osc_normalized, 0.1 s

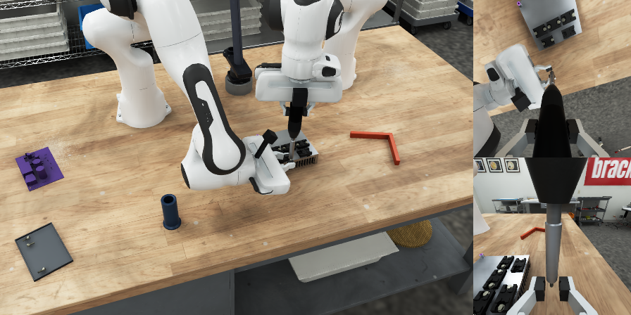R 527 -33 110, 0 100 -10, 100 0 0, 16. L 530 -26 278, 6 -2 -100, 34 94 0, 34. Camera 1307 -427 917, -70 22 -68, 30 95 0

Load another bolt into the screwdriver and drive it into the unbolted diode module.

[0.001, -0.009, 0.002, 0.000, 0.000, 0.000, 0.59, 0.000, 0.000, 0.000, 0.000, 0.000, 0.000, 1.00]
